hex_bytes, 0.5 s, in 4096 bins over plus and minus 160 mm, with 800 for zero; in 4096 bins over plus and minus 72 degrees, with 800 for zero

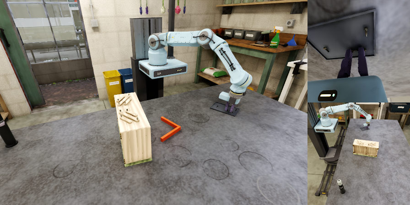R 436 502 816, -6 100 5, 76 8 -64, 16. Base. Camera 521, -1 48 88, 100 2 0

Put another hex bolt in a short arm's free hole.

8008008007FD7FF805916800800800
